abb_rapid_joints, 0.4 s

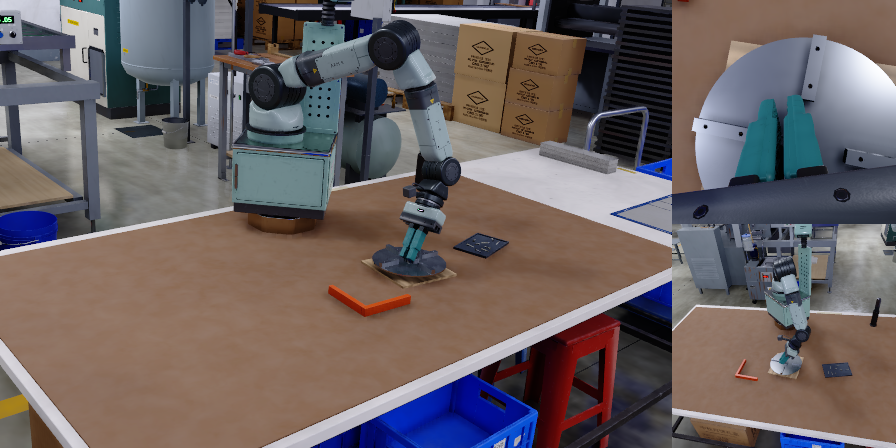R joints -60 61 12 102 -68 48 -22, 272 347 49, 47 -28 -84, -52 -85 0, 9. Camera 1976 261 739, -94 -5 -35, -8 99 7
MoveAbsJ [-59.8,60.6,12.2,102.2,-67.5,48.1,-21.9], vmax, fine, tool0;
g_MoveTo 8.6;

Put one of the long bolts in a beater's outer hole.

MoveAbsJ [-57.9,56.1,15.2,103.9,-64.7,47.9,-25.7], vmax, fine, tool0;
g_MoveTo 9.3;
